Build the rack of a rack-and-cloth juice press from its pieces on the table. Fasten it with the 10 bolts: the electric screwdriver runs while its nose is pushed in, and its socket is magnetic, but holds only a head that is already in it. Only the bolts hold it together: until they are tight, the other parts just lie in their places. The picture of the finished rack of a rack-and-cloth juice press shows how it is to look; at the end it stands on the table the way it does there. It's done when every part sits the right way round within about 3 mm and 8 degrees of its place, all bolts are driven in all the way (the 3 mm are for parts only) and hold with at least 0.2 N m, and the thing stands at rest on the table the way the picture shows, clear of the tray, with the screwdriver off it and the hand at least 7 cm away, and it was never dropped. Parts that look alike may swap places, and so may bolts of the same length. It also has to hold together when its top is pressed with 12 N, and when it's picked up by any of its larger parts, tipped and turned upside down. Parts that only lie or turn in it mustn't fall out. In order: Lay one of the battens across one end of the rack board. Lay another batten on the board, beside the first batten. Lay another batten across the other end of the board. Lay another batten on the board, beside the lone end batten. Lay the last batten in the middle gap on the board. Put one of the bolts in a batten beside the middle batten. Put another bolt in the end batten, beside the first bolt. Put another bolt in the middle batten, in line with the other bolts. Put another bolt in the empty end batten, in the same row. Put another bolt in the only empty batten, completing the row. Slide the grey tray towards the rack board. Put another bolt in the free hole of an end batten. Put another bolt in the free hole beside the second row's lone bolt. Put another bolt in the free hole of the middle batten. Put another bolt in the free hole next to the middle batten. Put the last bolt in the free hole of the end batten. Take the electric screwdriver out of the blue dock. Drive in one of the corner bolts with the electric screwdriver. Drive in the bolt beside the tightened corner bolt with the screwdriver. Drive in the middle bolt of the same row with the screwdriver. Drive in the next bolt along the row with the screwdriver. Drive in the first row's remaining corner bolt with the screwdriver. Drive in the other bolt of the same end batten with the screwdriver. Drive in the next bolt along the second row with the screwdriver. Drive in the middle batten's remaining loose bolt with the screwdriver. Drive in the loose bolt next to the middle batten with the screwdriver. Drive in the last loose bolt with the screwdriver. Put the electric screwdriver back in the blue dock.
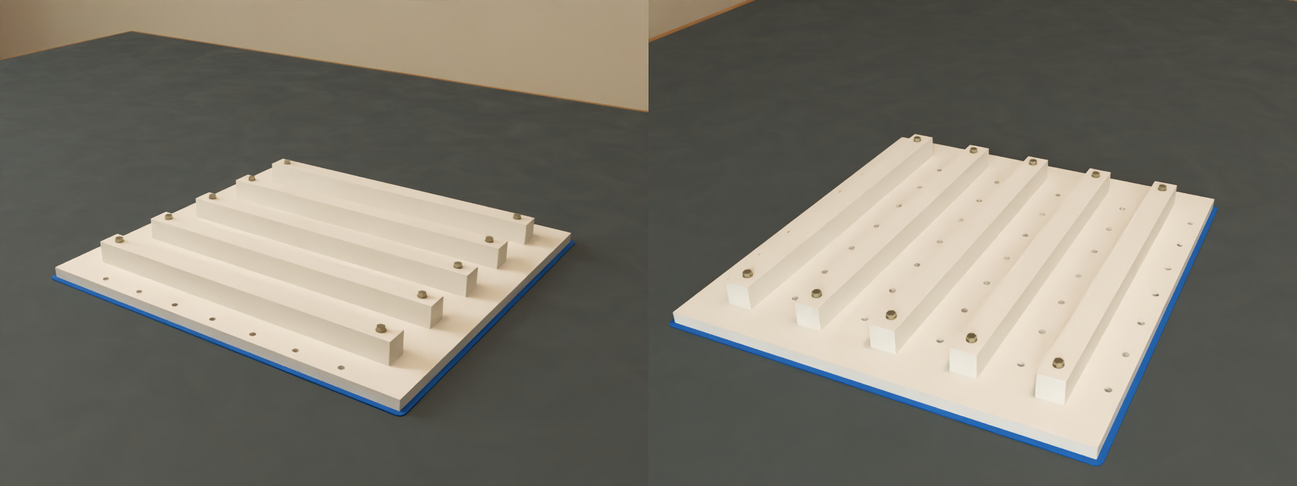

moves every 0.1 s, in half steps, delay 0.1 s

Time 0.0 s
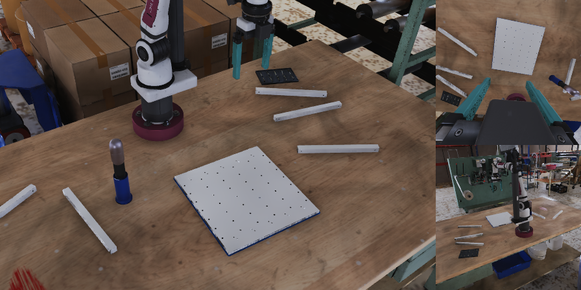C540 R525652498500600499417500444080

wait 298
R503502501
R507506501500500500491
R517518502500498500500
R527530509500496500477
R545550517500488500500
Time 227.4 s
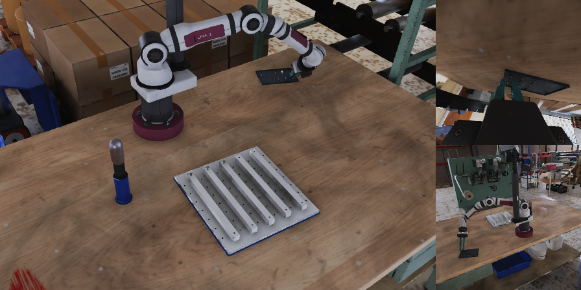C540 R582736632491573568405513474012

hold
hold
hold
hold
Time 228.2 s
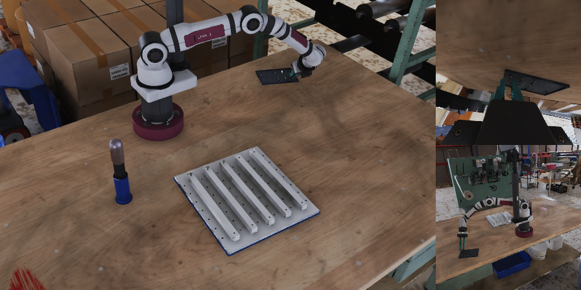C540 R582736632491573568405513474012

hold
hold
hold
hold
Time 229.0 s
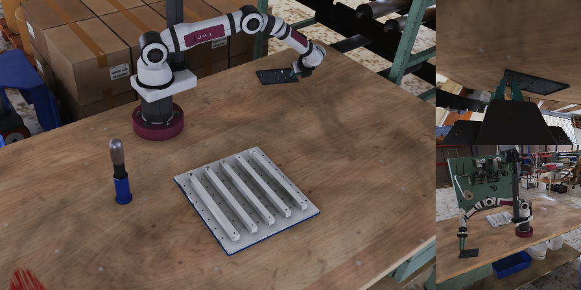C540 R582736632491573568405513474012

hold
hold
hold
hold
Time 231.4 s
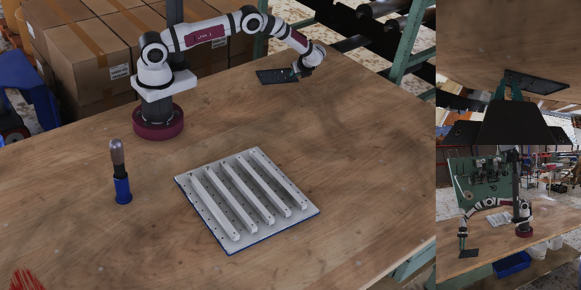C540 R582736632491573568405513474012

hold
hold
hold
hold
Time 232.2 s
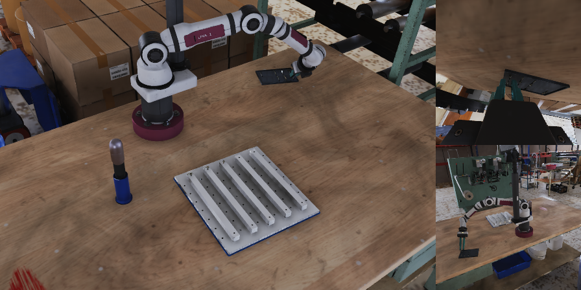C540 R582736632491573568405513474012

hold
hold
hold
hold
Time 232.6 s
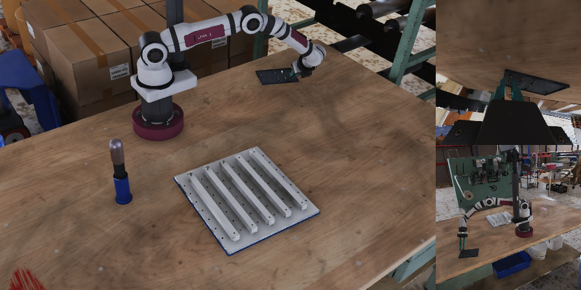C540 R582736632491573568405513474012

hold
hold
hold
hold
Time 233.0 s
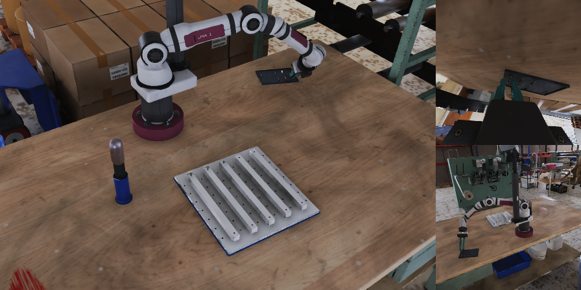C540 R582736632491573568405513474012

hold
hold
hold
hold
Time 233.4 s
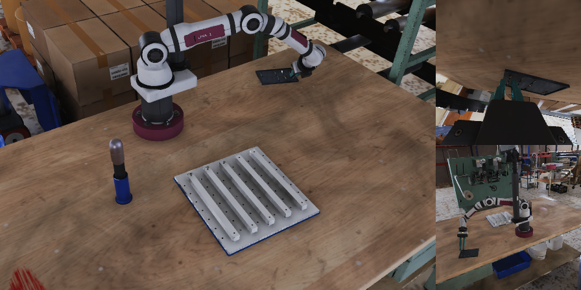C540 R582736632491573568405513474012

hold
hold
hold
hold
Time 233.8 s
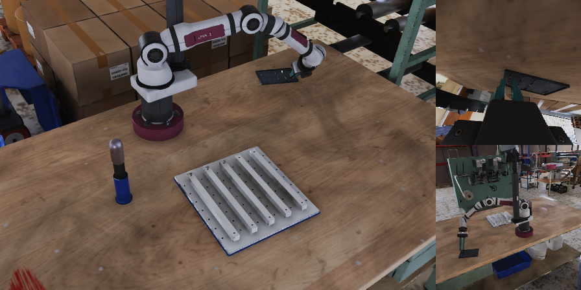C540 R582736632491573568405513474012

hold
hold
hold
hold
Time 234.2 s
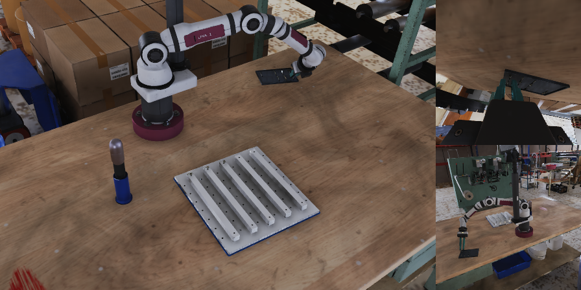C540 R582736632491573568405513474012

hold
hold
hold
hold
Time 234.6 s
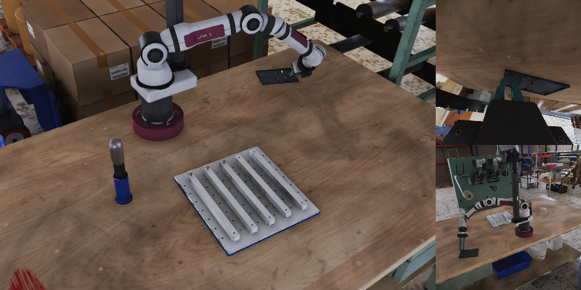C540 R582736632491573568405513474012

hold
hold
hold
hold
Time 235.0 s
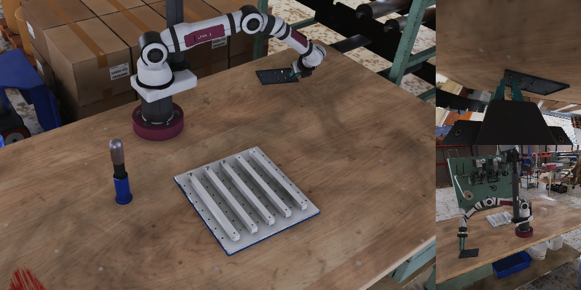C540 R582736632491573568405513474012

hold
hold
hold
hold
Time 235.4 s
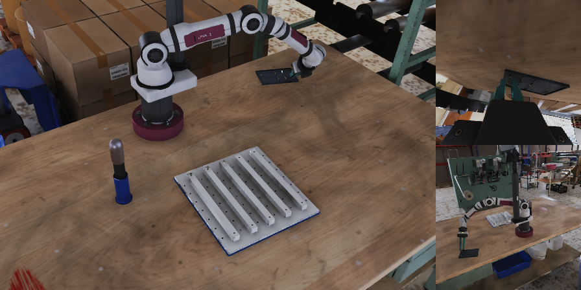C540 R582736632491573568405513474012

hold
hold
hold
hold
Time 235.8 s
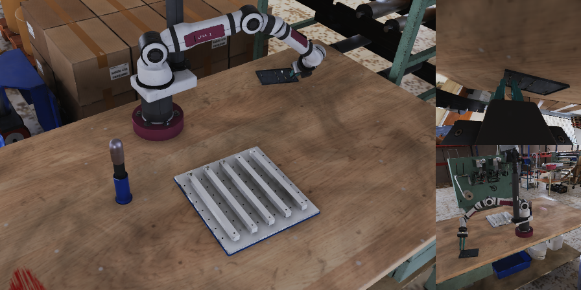C540 R582736632491573568405513474012

hold
hold
hold
hold
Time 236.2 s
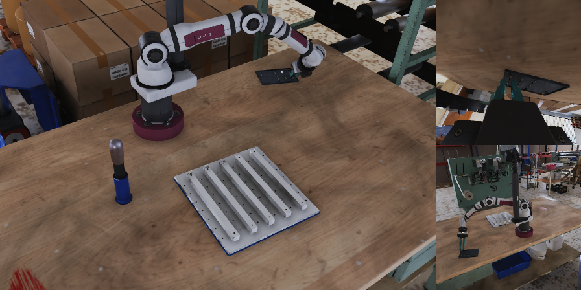C540 R582736632491573568405513474012

hold
hold
hold
hold
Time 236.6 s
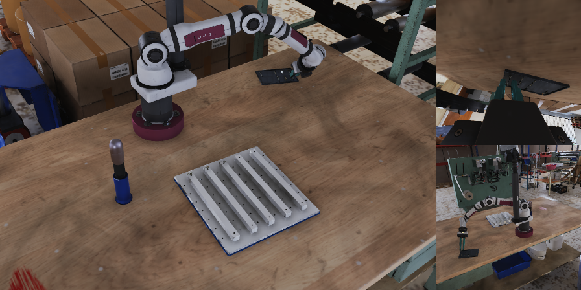C540 R582736632491573568405513474012

hold
hold
hold
hold
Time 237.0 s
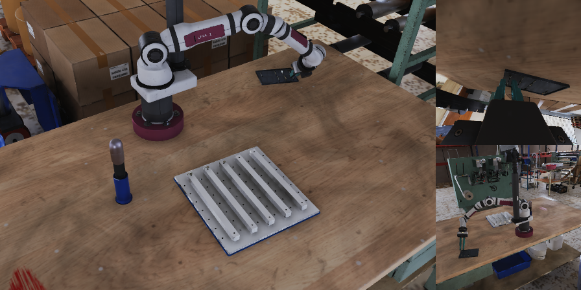C540 R582736632491573568405513474012

hold
hold
hold
hold
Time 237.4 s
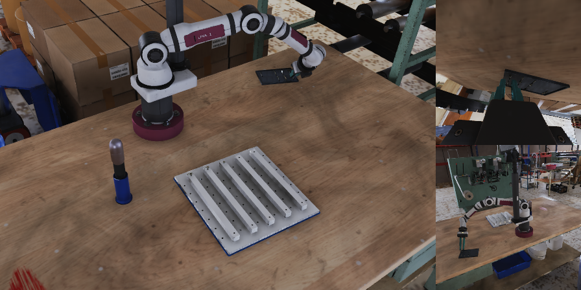C540 R582736632491573568405513474012

hold
hold
hold
hold
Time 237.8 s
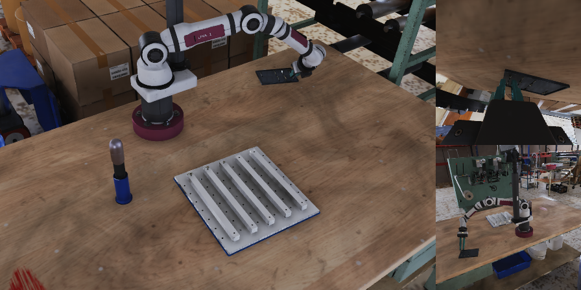C540 R582736632491573568405513474012

hold
hold
hold
hold
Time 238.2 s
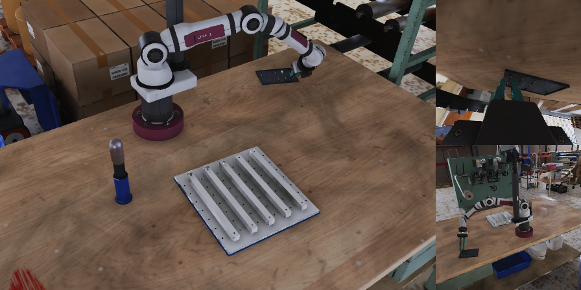C540 R582736632491573568405513474012

hold
hold
hold
hold
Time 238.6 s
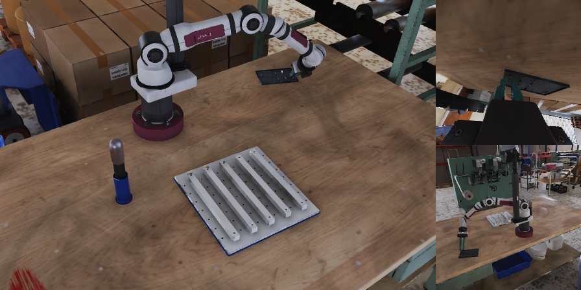C540 R582736632491573568405513474012

hold
hold
hold
hold
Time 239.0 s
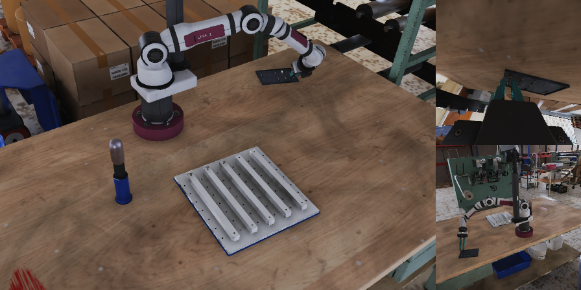C540 R582736632491573568405513474012

hold
hold
hold
hold
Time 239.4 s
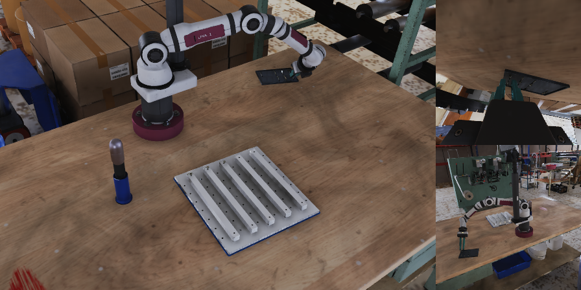C540 R582736632491573568405513474012

hold
hold
hold
hold
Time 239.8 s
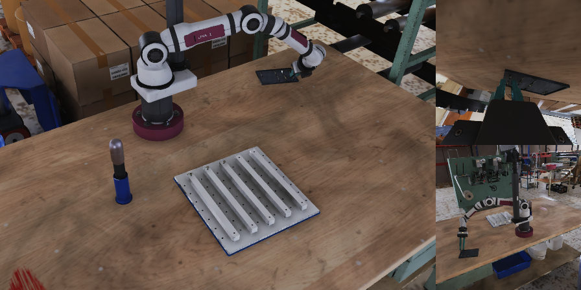C540 R582736632491573568405513474012

hold
hold
hold
hold
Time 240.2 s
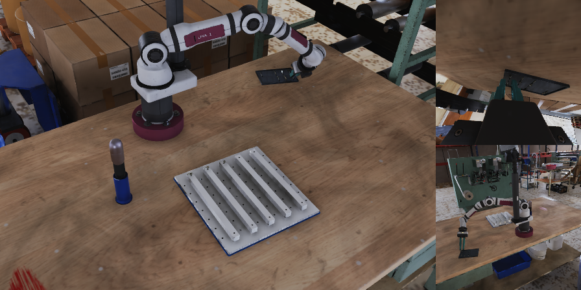C540 R582736632491573568405513474012

hold
hold
hold
hold
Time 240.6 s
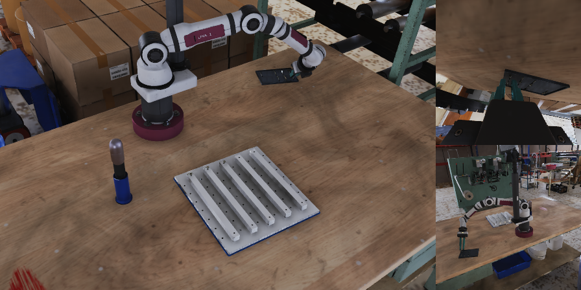C540 R582736632491573568405513474012

hold
hold
hold
hold
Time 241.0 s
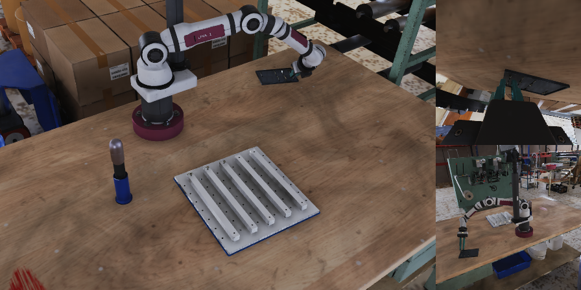C540 R582736632491573568405513474012

hold
hold
hold
hold
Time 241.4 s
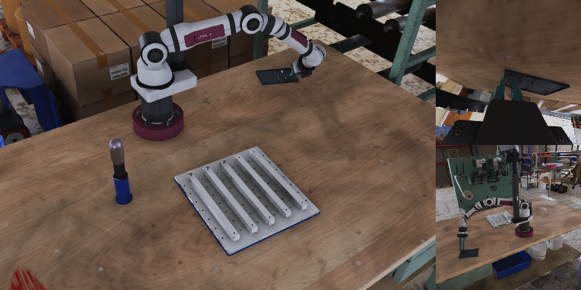C540 R582736632491573568405513474012

hold
hold
hold
hold
